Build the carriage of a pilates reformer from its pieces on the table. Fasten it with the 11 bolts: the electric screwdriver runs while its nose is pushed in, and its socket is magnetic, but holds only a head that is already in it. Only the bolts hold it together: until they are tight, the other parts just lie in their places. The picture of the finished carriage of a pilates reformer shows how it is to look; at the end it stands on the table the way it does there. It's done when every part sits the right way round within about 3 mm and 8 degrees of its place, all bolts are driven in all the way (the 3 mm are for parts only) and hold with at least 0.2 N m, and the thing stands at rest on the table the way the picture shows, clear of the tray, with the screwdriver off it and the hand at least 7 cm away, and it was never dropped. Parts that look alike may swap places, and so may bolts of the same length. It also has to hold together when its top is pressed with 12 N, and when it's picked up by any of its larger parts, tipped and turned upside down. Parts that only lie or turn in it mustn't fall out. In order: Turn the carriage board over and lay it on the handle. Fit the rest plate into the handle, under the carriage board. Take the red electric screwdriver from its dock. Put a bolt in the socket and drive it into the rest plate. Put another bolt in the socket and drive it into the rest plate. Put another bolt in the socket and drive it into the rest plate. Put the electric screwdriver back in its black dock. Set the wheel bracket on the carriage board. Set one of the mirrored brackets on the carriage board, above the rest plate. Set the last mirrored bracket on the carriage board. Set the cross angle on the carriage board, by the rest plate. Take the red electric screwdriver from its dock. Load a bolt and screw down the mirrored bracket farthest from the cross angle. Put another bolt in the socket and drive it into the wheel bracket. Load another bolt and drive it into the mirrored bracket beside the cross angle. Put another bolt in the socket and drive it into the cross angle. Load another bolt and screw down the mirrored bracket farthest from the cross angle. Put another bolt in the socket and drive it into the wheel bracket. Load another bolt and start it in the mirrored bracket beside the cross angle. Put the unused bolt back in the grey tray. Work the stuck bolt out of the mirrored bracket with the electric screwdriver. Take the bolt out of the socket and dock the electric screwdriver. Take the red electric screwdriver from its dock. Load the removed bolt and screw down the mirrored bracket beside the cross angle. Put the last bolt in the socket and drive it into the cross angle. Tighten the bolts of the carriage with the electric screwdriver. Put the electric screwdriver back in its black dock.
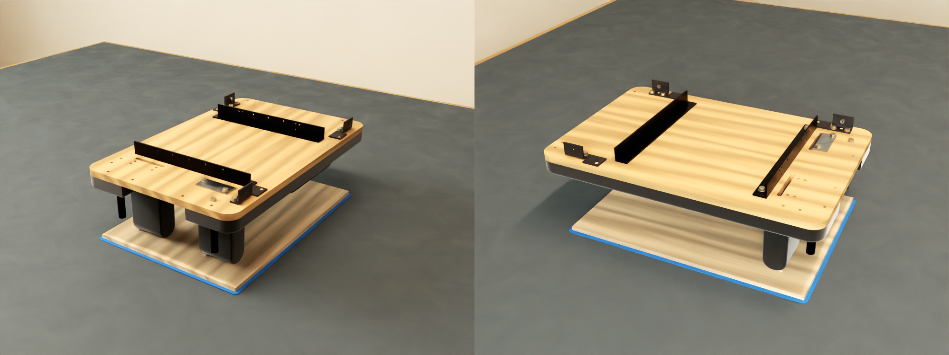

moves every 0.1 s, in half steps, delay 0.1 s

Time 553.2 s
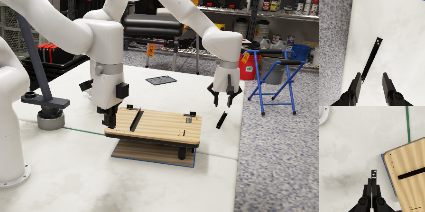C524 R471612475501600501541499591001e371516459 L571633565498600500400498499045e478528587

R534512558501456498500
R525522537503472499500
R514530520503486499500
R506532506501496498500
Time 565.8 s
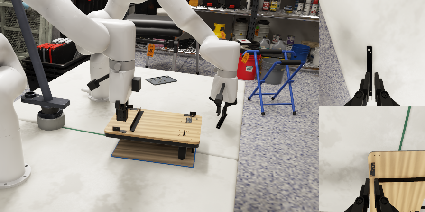C524 R476612484501600502517498598010e379513457 L570641560499600499407500537011e481530587

hold
R500500500
hold
hold
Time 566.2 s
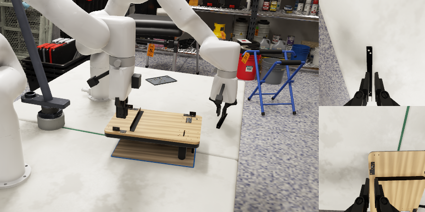C524 R476611484501600502517498598010e379513457 L570642560499600499407500537011e481530587

hold
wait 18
L500506500
L500512500
L499520502
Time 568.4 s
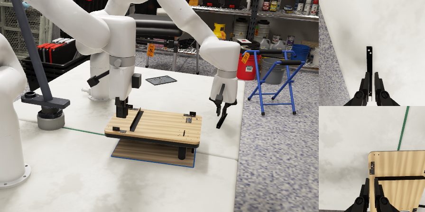C524 R476611484501600502517498598010e379513457 L570642560499600499407500537011e481531586

L499524502
L499524502
L500518500
L502508501
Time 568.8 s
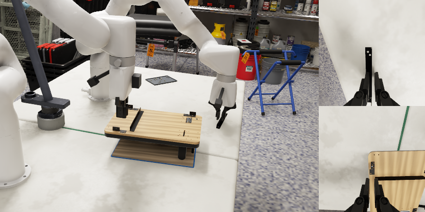C524 R476611484501600502517498598010e379513457 L570647560499600499407499537011e483532586

hold
L500500500
L501500498500500500489
hold
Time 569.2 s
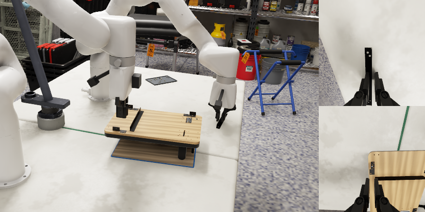C524 R476611484501600502517498598010e379513457 L570648560499600499407500537011e483533586

L500500500
hold
hold
hold
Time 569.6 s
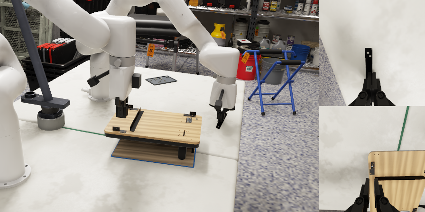C524 R476611484501600502517498598010e379513457 L570648560499600499407500537001e483533586

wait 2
L500498500
L500494500
L500486500
L500476500
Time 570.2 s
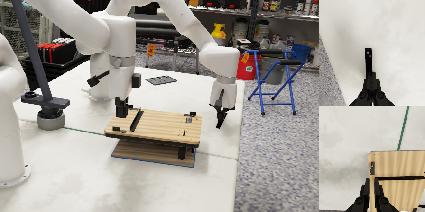C524 R476611484501600502517498598010e379513457 L570647560499600499407500537001e483532586

L500470500
L500472500e487490499
L500478500
L499486497
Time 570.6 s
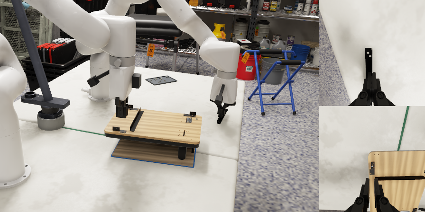C524 R476611484501600502517498598010e379513457 L570641560499600499407500537001e480530586

hold
hold
hold
hold
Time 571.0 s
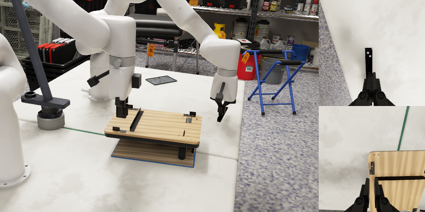C524 R476611484501600502517498598010e379513457 L570640560499600499407500537001e480530586

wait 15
L500496500
L500488500
L500474500
L497462498500496500500
L492452493500488500500
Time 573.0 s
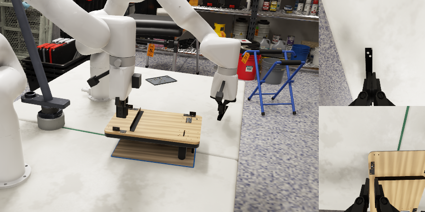C524 R476611484501600502517498598010e379513457 L570635560499600499407500536001e478528587

L487448486500474500500
L482446478500458500500
L475448467500442500500
L467452461502432501500
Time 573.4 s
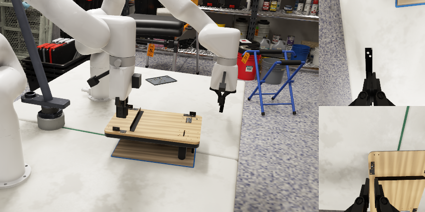C524 R476611484501600502517498598010e379513457 L567626556500600499401500513001e472524588

L463454456502424501500
L465454457502422501500
L463454456499420502500
L464454454499420502500
